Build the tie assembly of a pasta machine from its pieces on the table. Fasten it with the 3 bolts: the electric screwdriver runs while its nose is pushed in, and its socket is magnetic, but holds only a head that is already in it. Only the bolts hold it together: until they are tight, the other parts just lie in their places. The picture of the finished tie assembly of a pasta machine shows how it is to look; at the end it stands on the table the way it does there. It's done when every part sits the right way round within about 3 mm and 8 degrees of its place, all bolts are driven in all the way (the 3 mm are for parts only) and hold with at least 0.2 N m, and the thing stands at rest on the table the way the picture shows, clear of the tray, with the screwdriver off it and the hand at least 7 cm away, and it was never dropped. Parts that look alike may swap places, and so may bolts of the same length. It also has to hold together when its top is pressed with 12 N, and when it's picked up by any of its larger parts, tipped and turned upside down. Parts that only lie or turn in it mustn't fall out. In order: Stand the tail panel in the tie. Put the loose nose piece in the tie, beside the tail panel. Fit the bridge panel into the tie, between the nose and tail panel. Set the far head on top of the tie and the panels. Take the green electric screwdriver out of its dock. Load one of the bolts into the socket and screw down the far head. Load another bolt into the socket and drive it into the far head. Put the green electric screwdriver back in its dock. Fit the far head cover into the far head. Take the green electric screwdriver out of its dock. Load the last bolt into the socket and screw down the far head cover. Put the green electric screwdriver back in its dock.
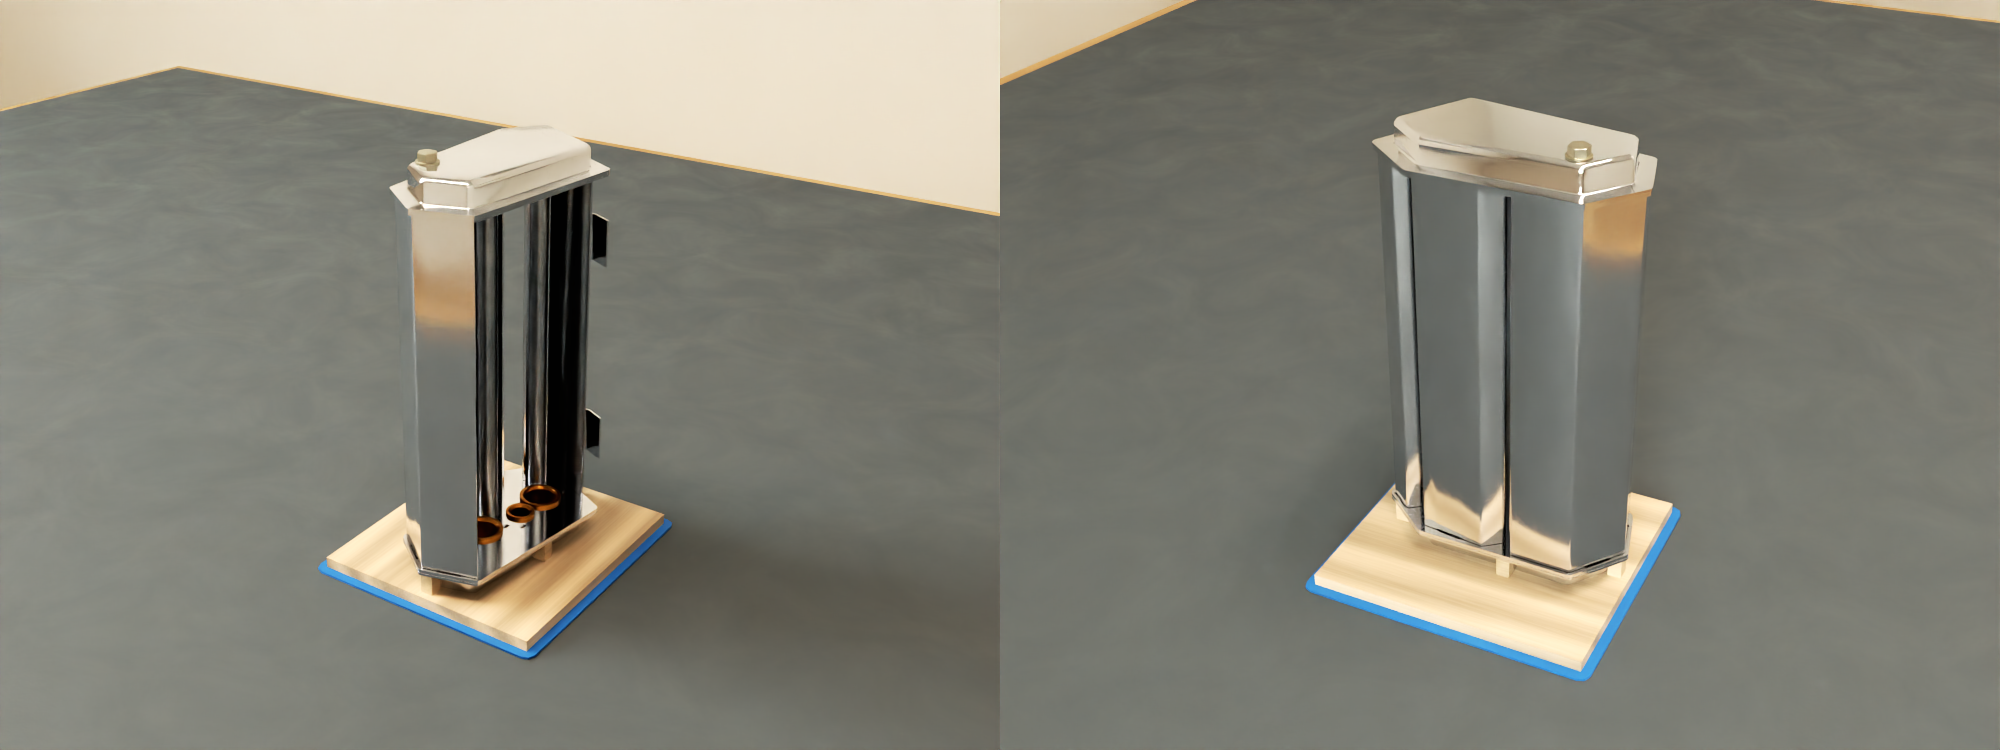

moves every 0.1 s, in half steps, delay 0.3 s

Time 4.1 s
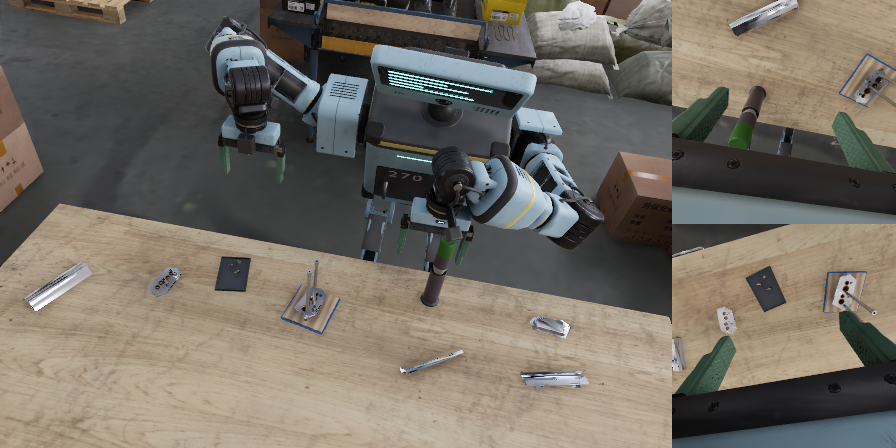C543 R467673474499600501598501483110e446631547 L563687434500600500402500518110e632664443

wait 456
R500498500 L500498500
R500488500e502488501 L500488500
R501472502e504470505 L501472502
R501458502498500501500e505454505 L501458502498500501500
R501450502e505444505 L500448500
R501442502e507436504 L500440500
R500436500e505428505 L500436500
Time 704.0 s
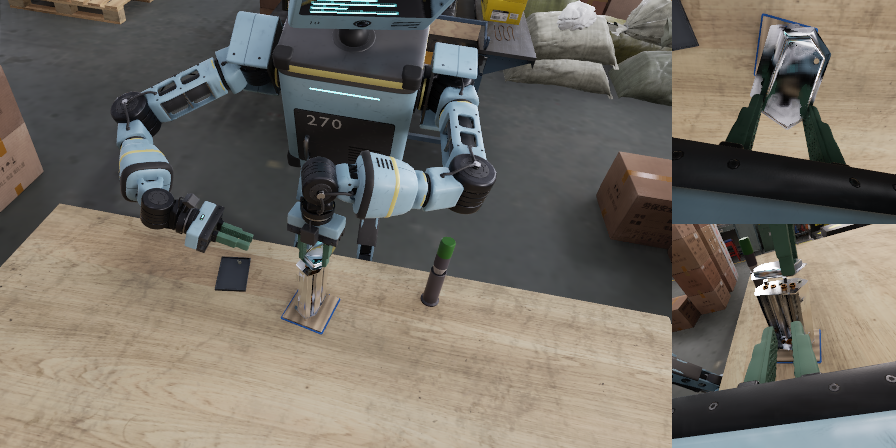C543 R467705453596524483483500401017e386677533 L503704441500600500593500462043e579655456

hold
hold
L500500500
hold
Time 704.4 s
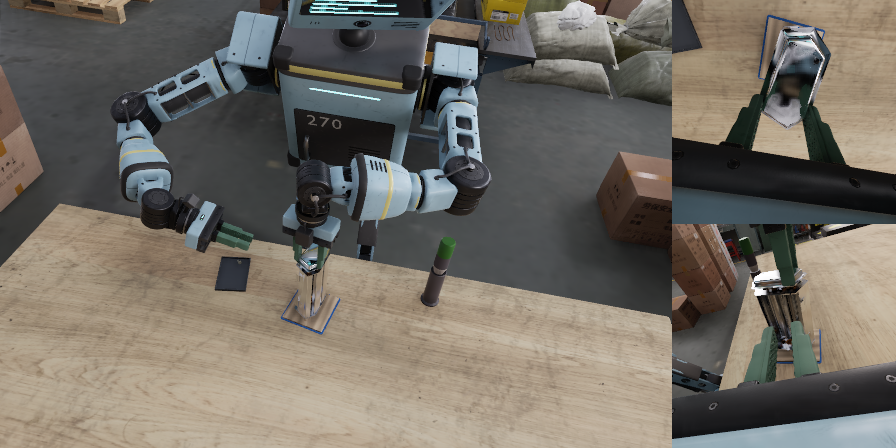C543 R467705453596524483483500401017e386677533 L500707442500600500593500462043e577657456

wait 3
L500502500
L500504500
L500504500
L500504500
L500506500
L500506500
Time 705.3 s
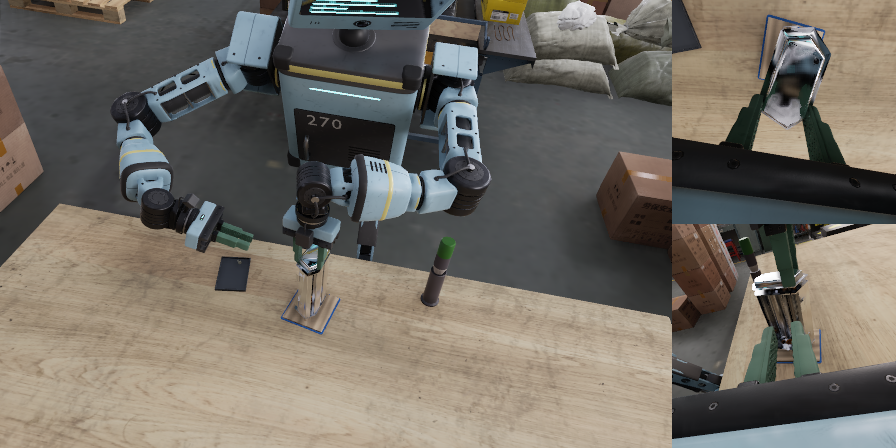C543 R467705453596524483483500401017e386677533 L500707442500600500593500462043e577657456

L500504500
L500504500
L500504502
L500504502
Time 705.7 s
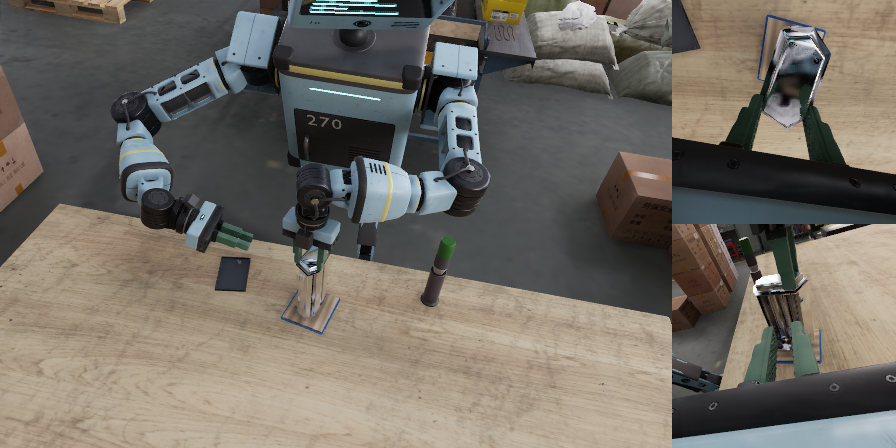C543 R467705453596524483483500401017e386677533 L500708442500600500593500462043e577658456

L500502500
L500502500
hold
hold
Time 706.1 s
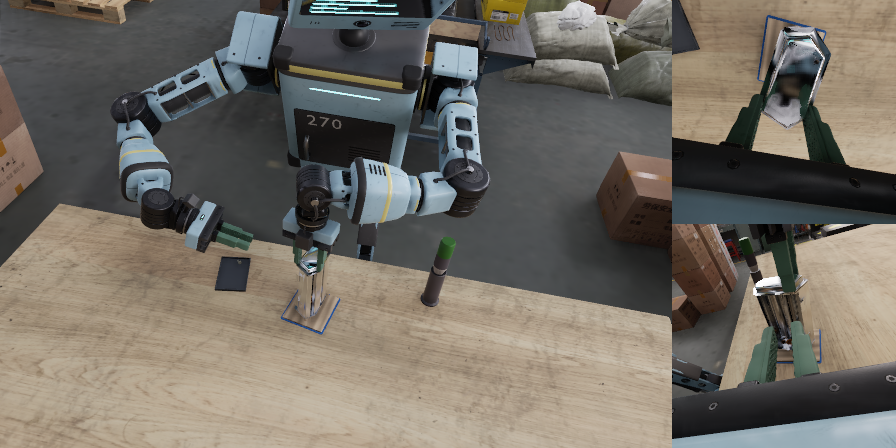C543 R467705453596524483483500401017e386677533 L500709443500600500593500462043e577658456

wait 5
L500502500
hold
L500504500500500500514
L500504500500500500511
hold
hold
hold
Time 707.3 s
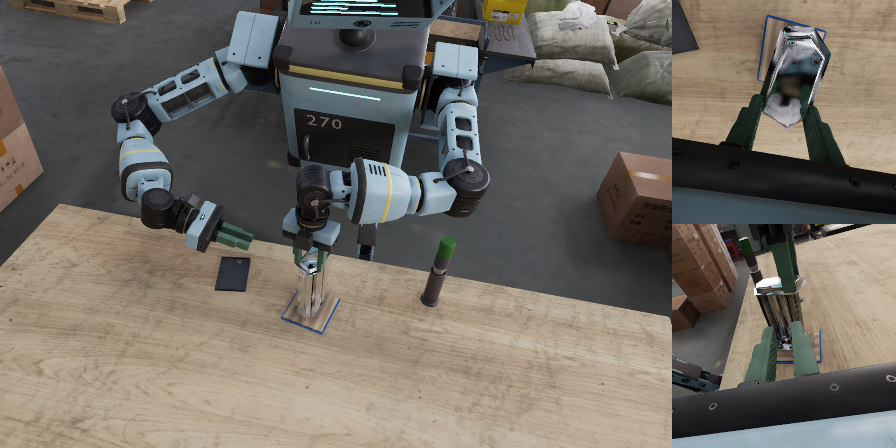C543 R467705453596524483483500401017e386677533 L500710443500600500593500462043e577658456

hold
hold
hold
hold
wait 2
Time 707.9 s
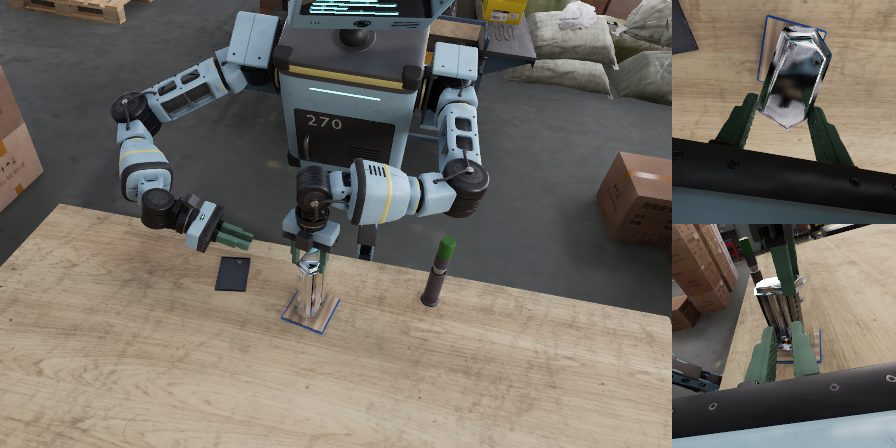C543 R467705453596524483483500401017e386677533 L500710443500600500593500462054e577659456

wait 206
R500500502496498501500 L500492500
R499502504487494504500 L500474500
R499506506481488507500 L506458501
R499508508474484510500 L520456503500504500500e519472497
R498508510466480511500 L541464508502508500500
R498510512459476514500 L569474513500512500500
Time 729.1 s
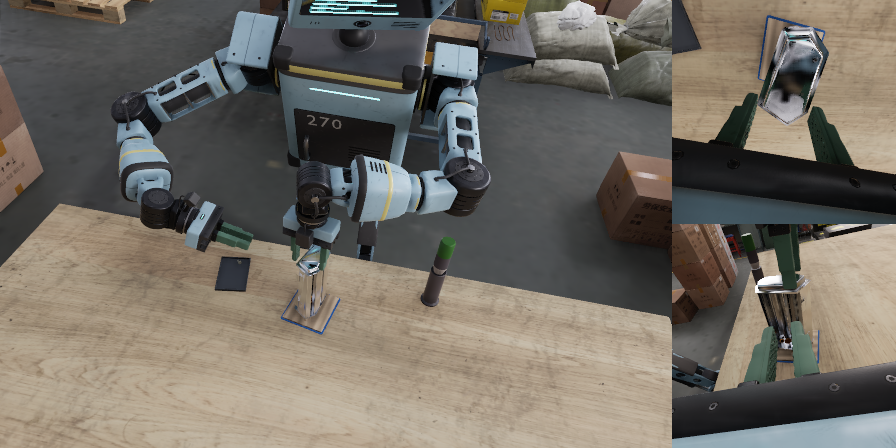C543 R467705454596525485486494401017e386677533 L500706443499600500593500462054e577657456

R498512512457474516500 L588486518500516500500
R498510512457474516500 L596490519500518500500
R498512514457472514500 L598492519502518498500
R496512514456472511500 L596492519502518498500e594492522
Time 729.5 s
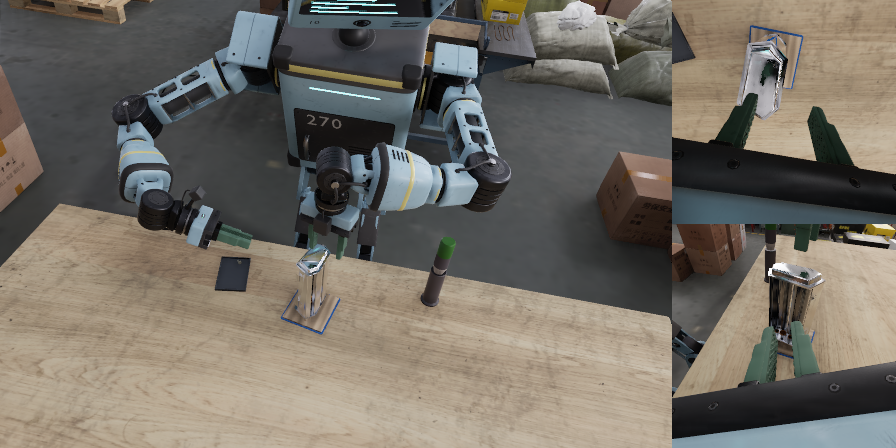C543 R466707456595531493504466406017e387678532 L512699445499600500590500456054e586653456

R496512512456470511500 L596492519500520500500
R496512512458470512500e502496490 L598492521500520500500
R496510512458470510500 L598492521502518498500
R496510514458468510500 L596492519500518498500
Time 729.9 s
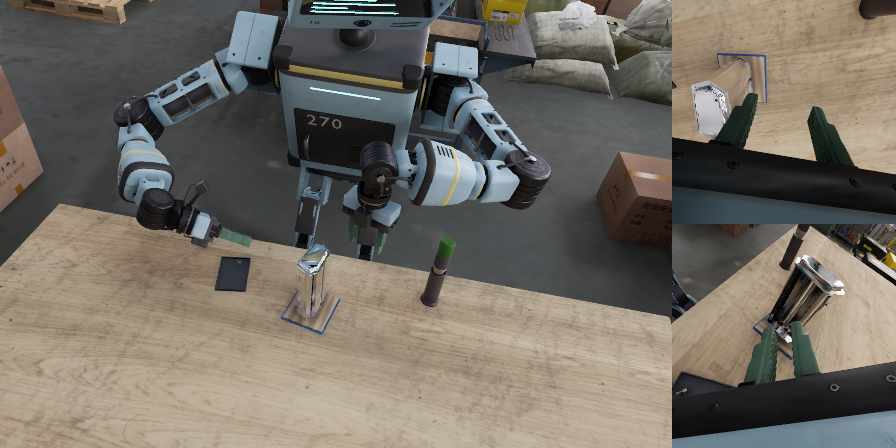C543 R466710459592539501527439426017e387679531 L533697449499600500582500443054e607653459

R496510512458468510500 L596492521500518498500
R496512512460468510500 L596494521502518498500
R496512512460466508500 L588494518500516500504
R496512512460464508500 L573494515500514500500
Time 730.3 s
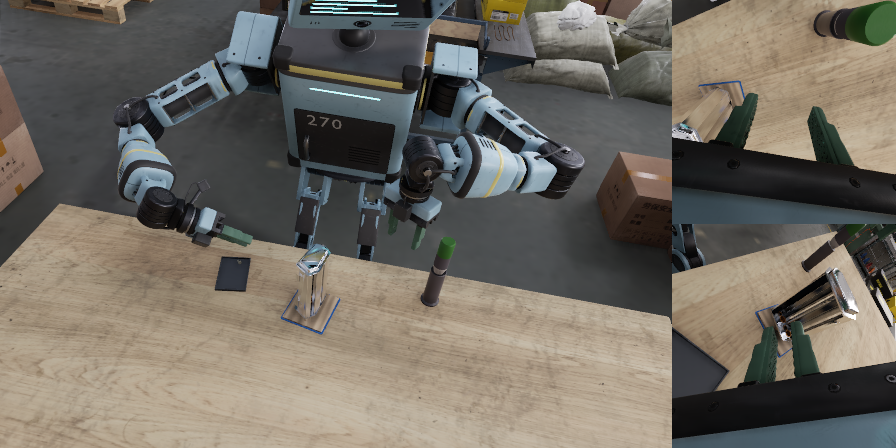C543 R465712462587548508547422458017e388679529 L555695454499600499573500432054e627652469

R494512513461464506500 L557494513500510498500e543488547
R494512511461464506500 L543496509500508498497
R494512511463464506500 L532498505500506500500
R496514512463464506500 L522500503502504500500
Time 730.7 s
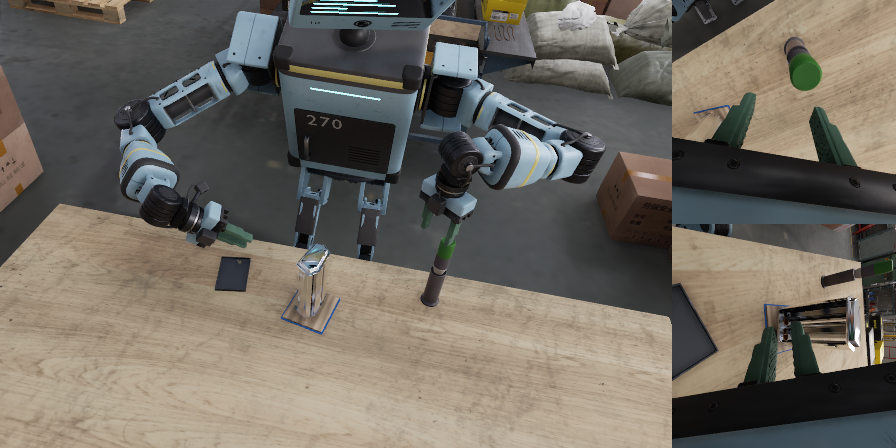C543 R464715465581557514558418497017e389679528 L573694458500600500565500424058e644651482

R496510512463462506500 L514498502
R494512511465460505500
R495510509465460503500e499496494 L502500500
R496510512465460503500 L502500500
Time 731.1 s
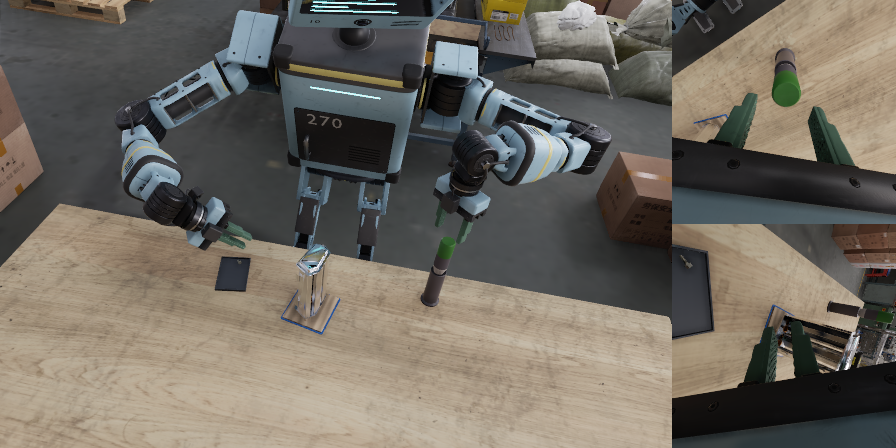C543 R463718467574565518556426537017e389680527 L579693459500600500562500421055e649650489

R494510511465460505500
R494510511467458505500
R494512511467458503500
R495512509469456503500
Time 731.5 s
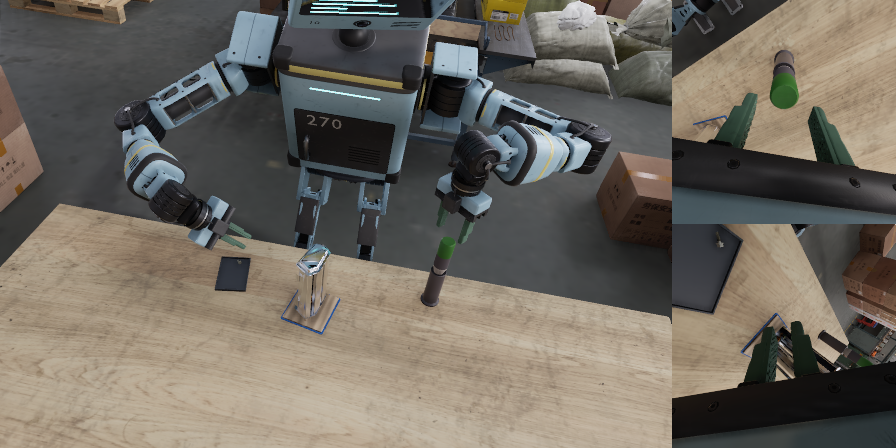C543 R462720470566572521541442571017e389679526 L580693459500600500562500421055e650650490

R494510511471456504500
R495510509471456504500
R495512509471456504500
R495510509471454502500
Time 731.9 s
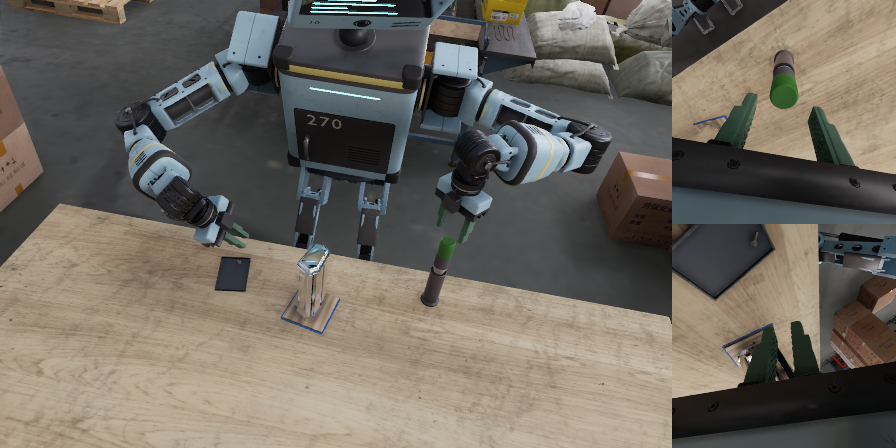C543 R460722472556579522515464592017e390680526 L580693459500600500562500421055e650650490

R495510509471454502500e496492499
R494512511473454502500
R493510509475454504500
R495510509475452504500
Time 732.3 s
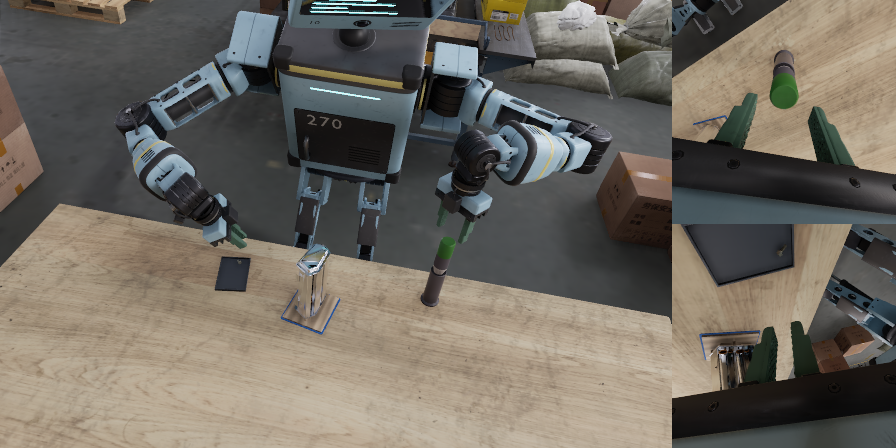C543 R459725474547585522482485597017e390680526 L580693459500600500562500421055e650650490

R495510509477452503500
R495510509477452503500
R495510509477452503500
R495510509479452505500
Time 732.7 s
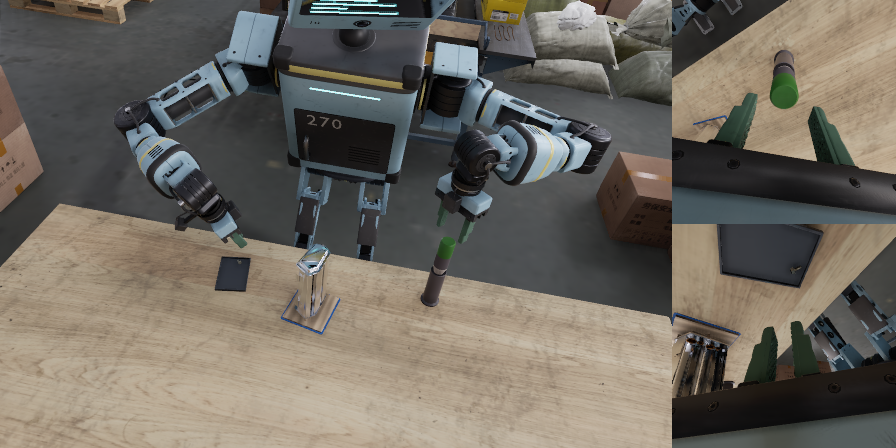C543 R458727476538590520452501588017e390679526 L580693459500600500562500421055e650650490

R493510509481450505500
R495510507481450505500
R495510507481450505500
R495508509483450505500
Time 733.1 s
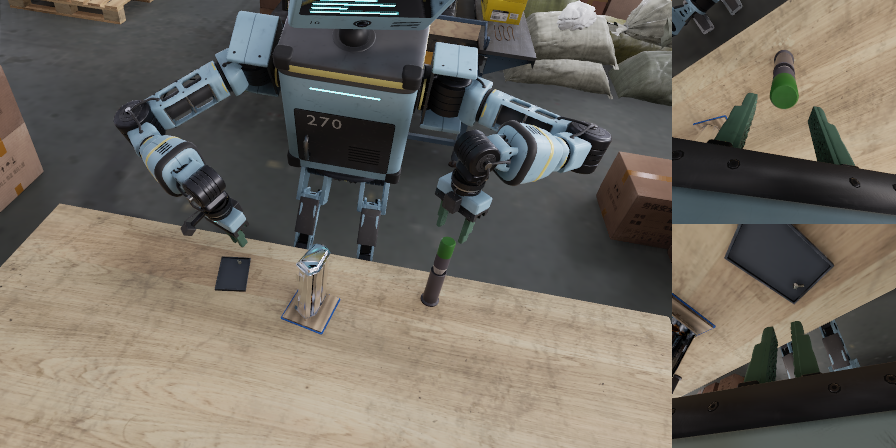C543 R456729478528595517420513559017e390679526 L580693459500600500562500421055e650650490

R495508509483450505504
R495510509485450506500
R495510509485450506500e496490499
R493510507487448508500
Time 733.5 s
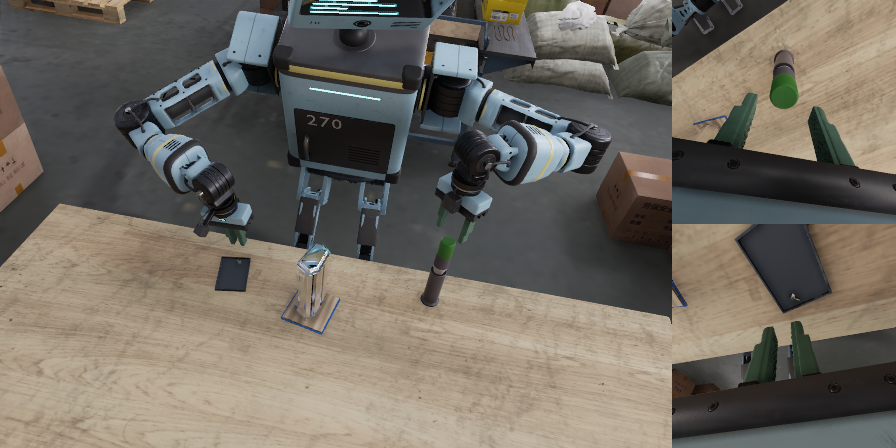C543 R455731480518598513404515522018e389679526 L580693459500600500562500421055e650650490

R493510507489448508506
R495508507489450508500
R495506507489456506500
R497506506491464505500
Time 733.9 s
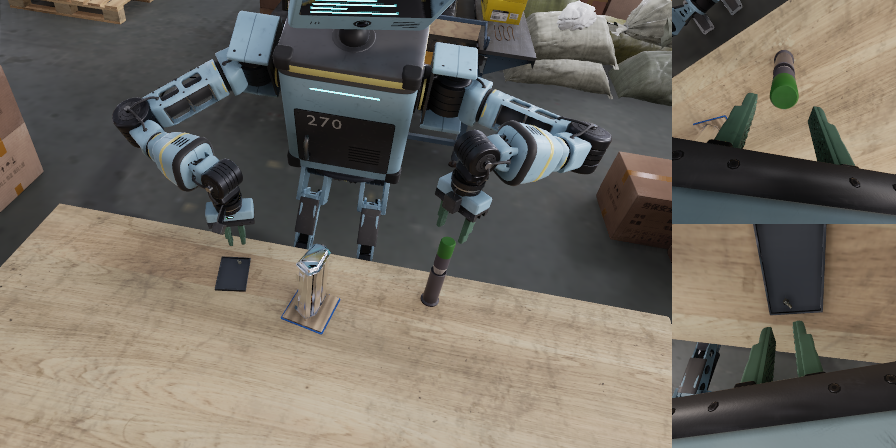C543 R454734482509599507402510482026e389677526 L580693459500600500562500421055e650650490

R497506504493474505504
R498504502495480503500
R498502502498486502500
hold
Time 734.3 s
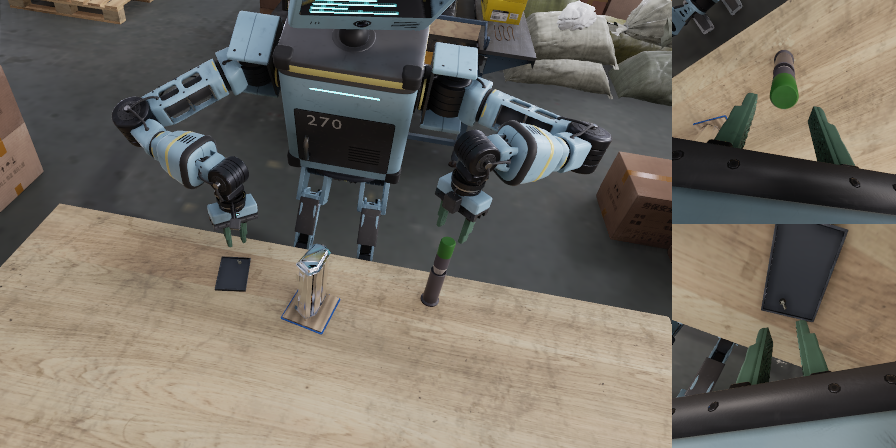C543 R453735483503600501412503452031e388677526 L580693459500600500562500421055e650650490

hold
hold
hold
hold
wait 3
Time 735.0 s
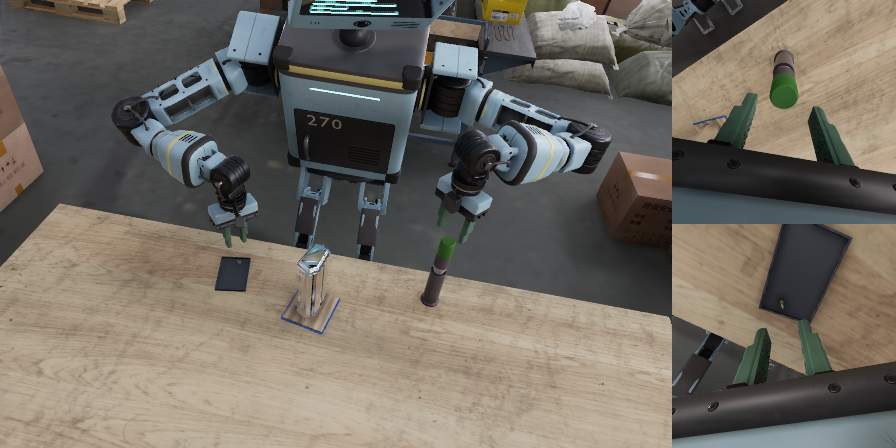C543 R452736483501600500417501445031e388677526 L580693459500600500562500421055e650650490

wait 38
L500508500
L500520500
L500534500500502500500
L500544498
L500554500
L498564500e502514502
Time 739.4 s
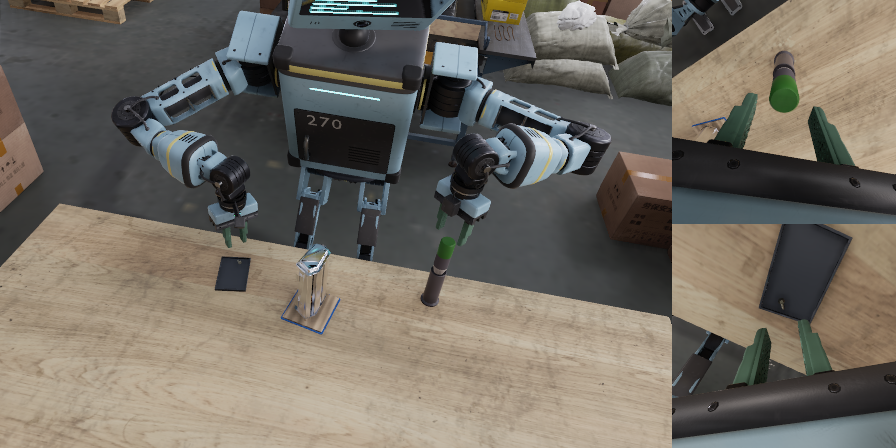C543 R452736483501600500417501445031e388677526 L580696459500600500562500421055e650651490

L500562500
L500554500
L500542500
L500532500
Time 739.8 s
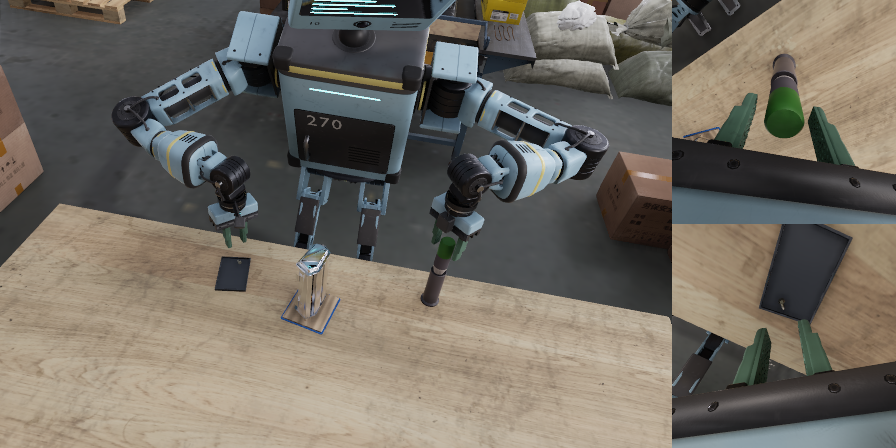C543 R453736483501600500417501445031e388677526 L580709459500600501561500421055e650654490

L500520500
L502510502
hold
L500500500
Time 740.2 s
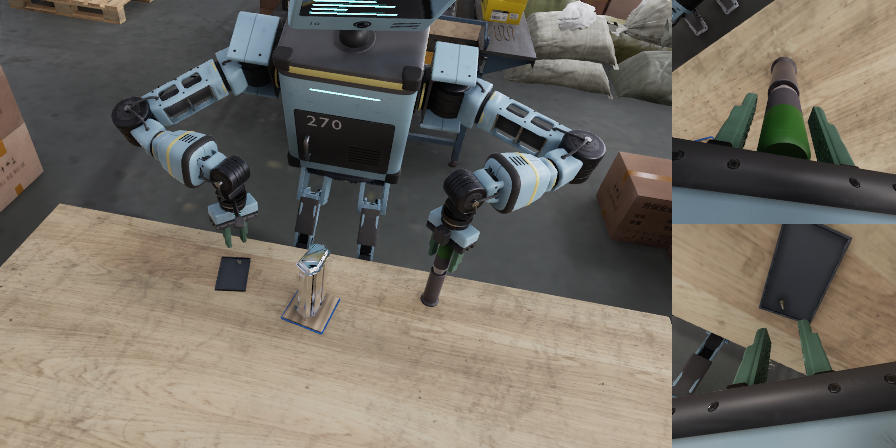C543 R452736483501600500417501445031e388677526 L580718459500600500561500421055e650657491

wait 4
L500500500500500500491
hold
L500500500500500500491
hold
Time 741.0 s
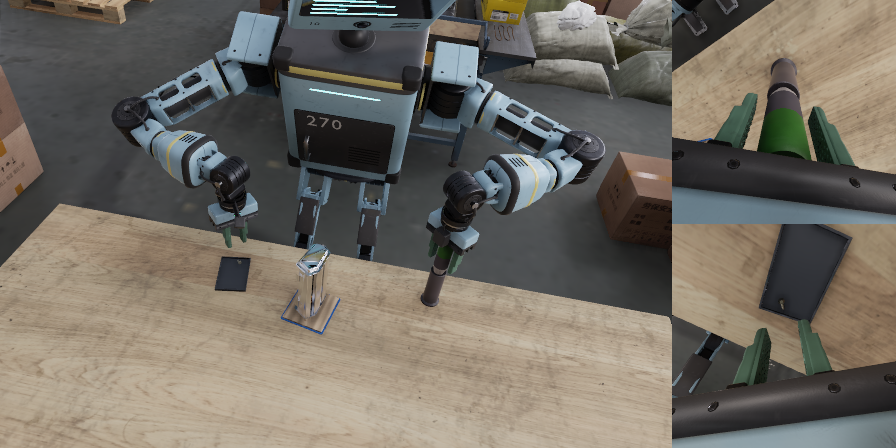C543 R452736483501600500417501445031e388677526 L580718459500600500561500421055e650657491

L500500500500500500491
hold
hold
hold
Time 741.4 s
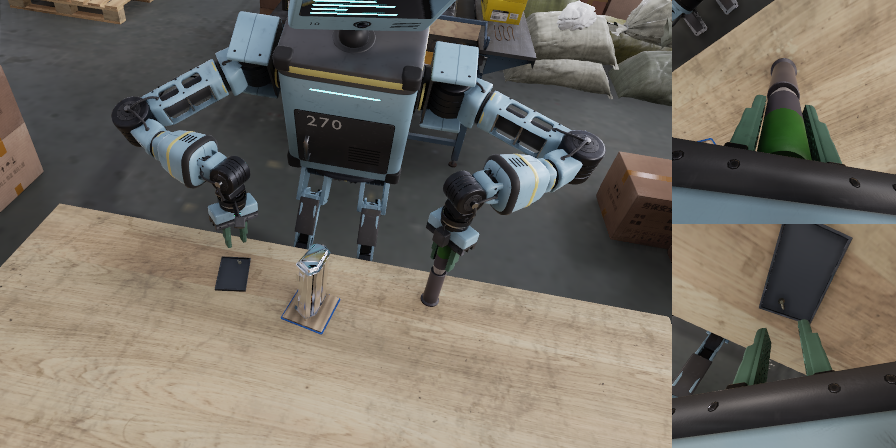C543 R452736483501600500417501445031e388677526 L580718459500600500561500421038e650657491

L500500500500500500491
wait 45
E497500
E479500
E448500
E417500
E400500
E404500
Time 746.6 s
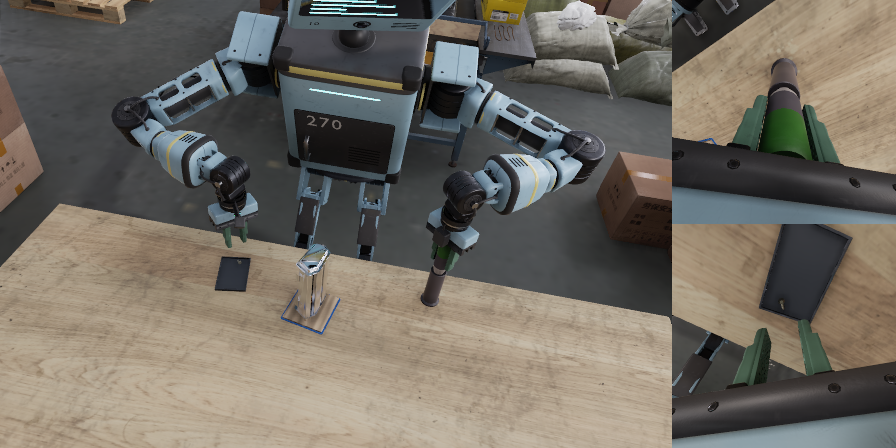C543 R452736483501600500417501445031e388677526 L580718459500600500561500421036e650657491

E428500
hold
hold
hold
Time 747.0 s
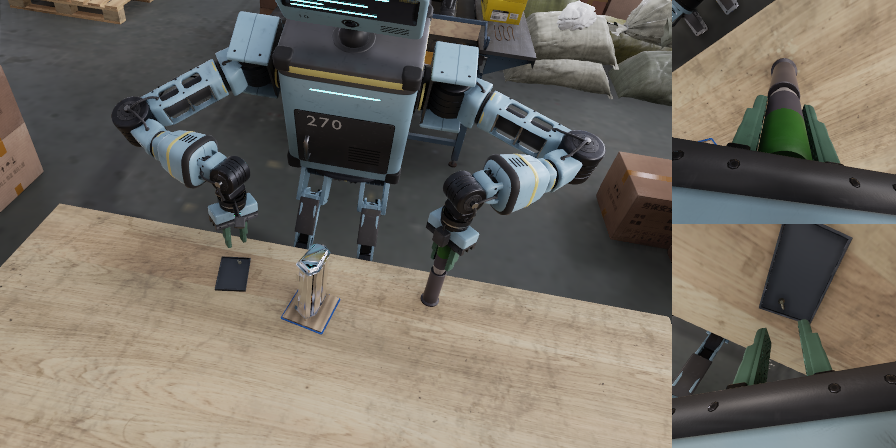C543 R452736483501600500417501445031e388677526 L580718459500600500561500421036e650657491

hold
hold
hold
hold
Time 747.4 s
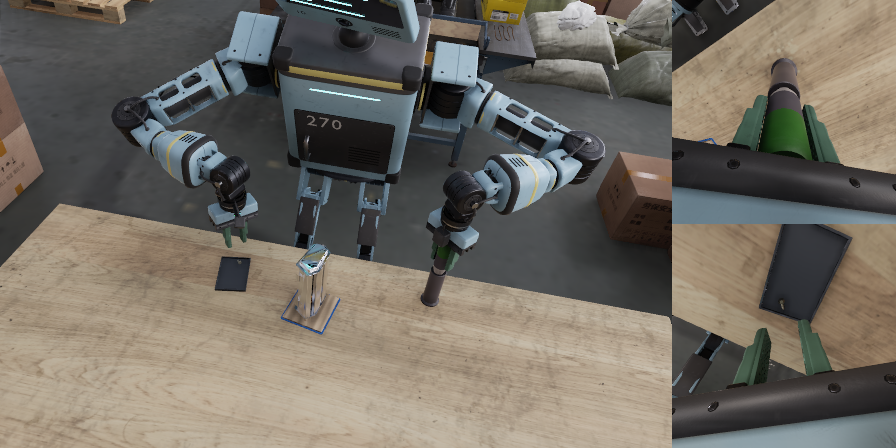C543 R452736483501600500417501445031e388677526 L580718459500600500561500421036e650657491

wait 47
R500502500500500500492
R505516496
R507532491500500500486
R508540488
R508544488
R506538493
R501530497
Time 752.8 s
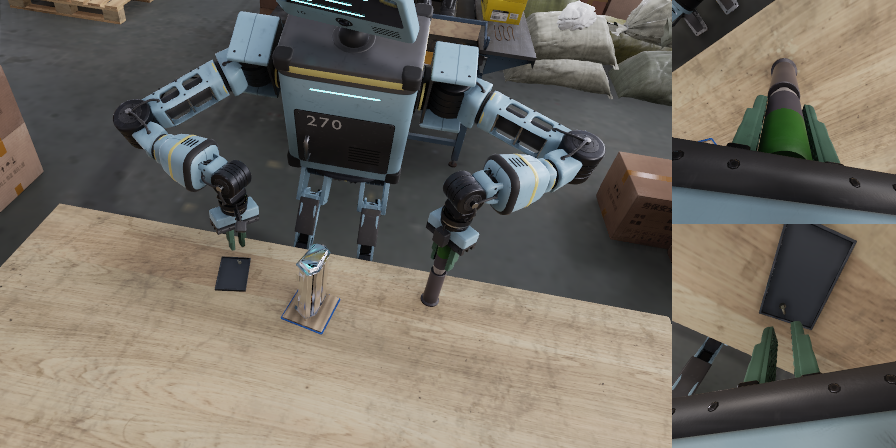C543 R453739482501600500416501445016e389679526 L580718459500600500561500421036e650657491

R500520500
R500514500
R500510500
R500508500
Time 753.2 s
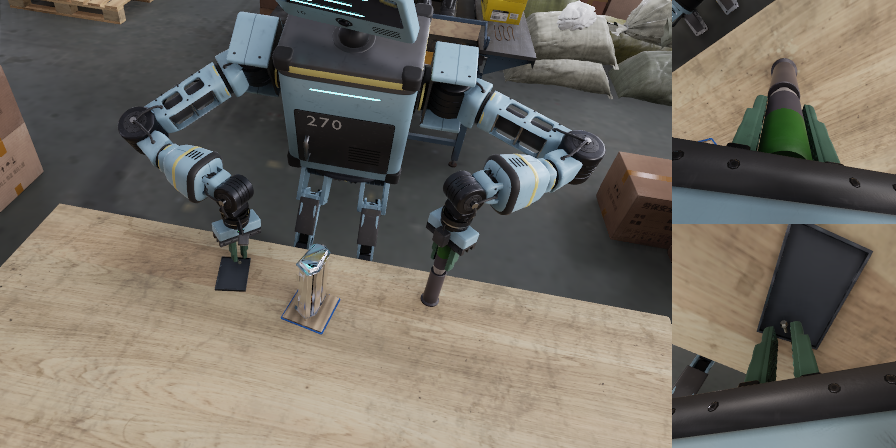C543 R454748481501600500417501445016e392682525 L580718459500600500561500421036e650657491

R500508500
R500506500
R500504500
R500504500
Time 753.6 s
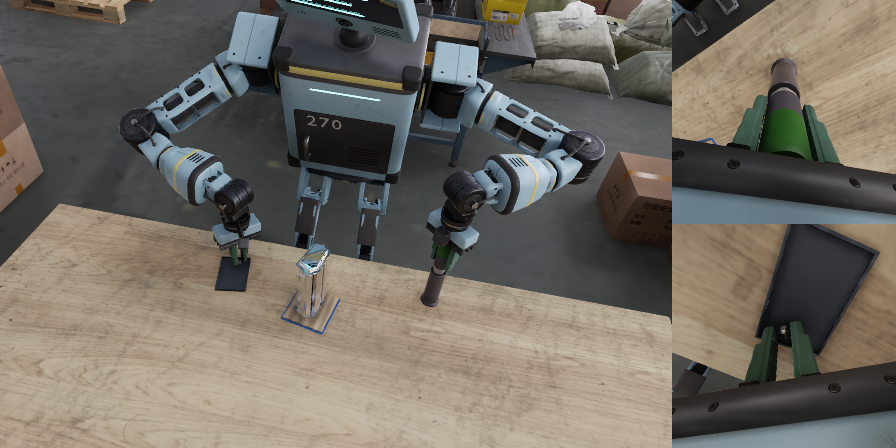C543 R454750481501600500417501445016e392683525 L580718459500600500561500421036e650657491

hold
hold
hold
hold
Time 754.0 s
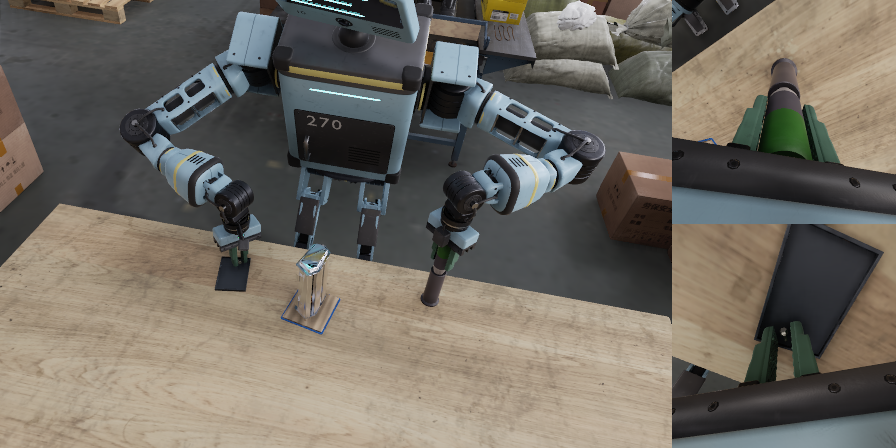C543 R454751481501600500416501445016e392684525 L580718459500600500561500421036e650657491

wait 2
R500500500501502502496
hold
R500500500500500500497
hold
R500500500500500500497
hold
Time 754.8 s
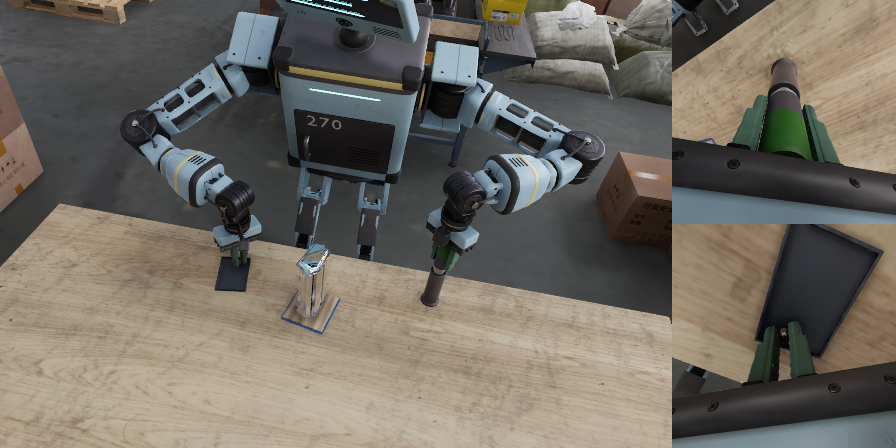C543 R454751481500600500416500446012e393684525 L580718459500600500561500421036e650657491

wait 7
R498500496
R500500494
R499500492
R498500490
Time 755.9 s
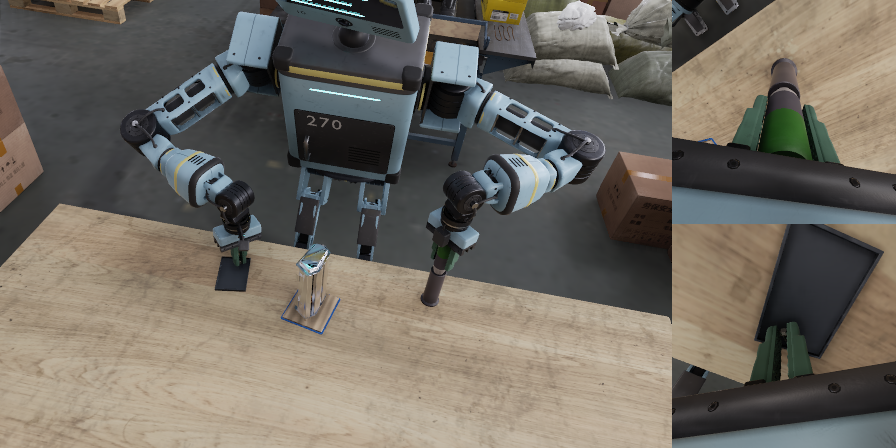C543 R454751481501600500416501446009e392684525 L580718459500600500561500421036e650657491

R498500486
R498500484
R497500488
R499500492
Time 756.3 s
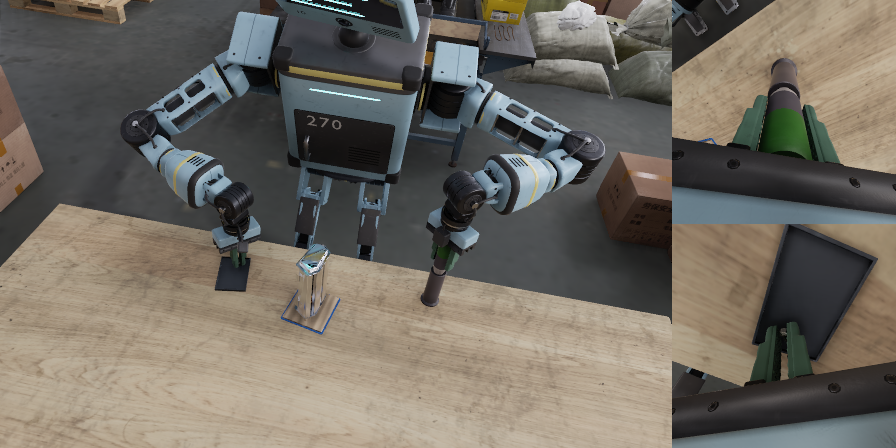C543 R454751479501600500416501446009e393684524 L580718459500600500561500421036e650657491

hold
R498500496500500500508
hold
hold
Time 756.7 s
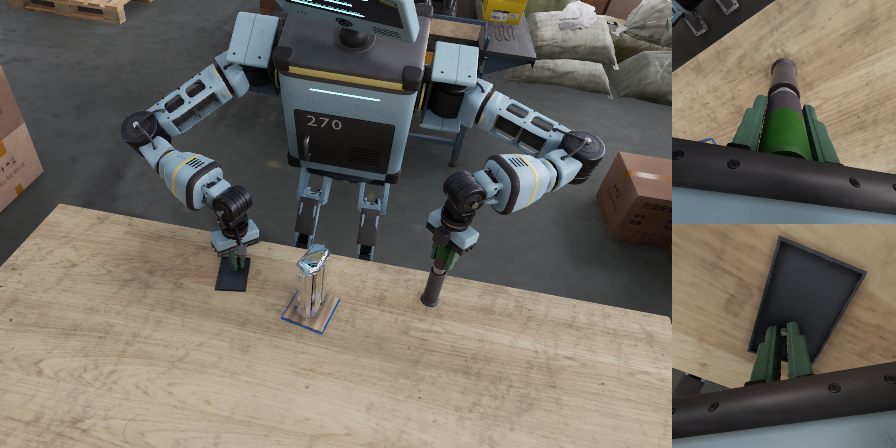C543 R454751476501600500416501446009e394684523 L580718459500600500561500421036e650657491

hold
R501496502
R499482503
R497466503500500500508
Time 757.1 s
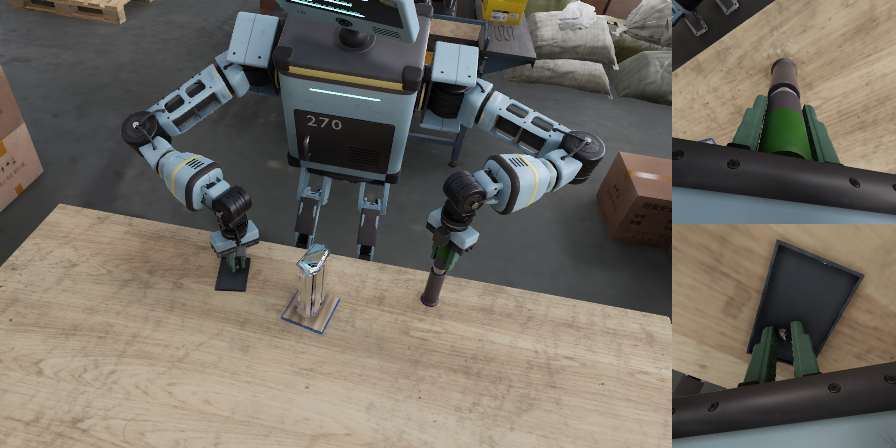C543 R453751476501600500416501446017e394684523 L580718459500600500561500421036e650657491

R496456506
R495452509500500500511
R493458509
R495468509
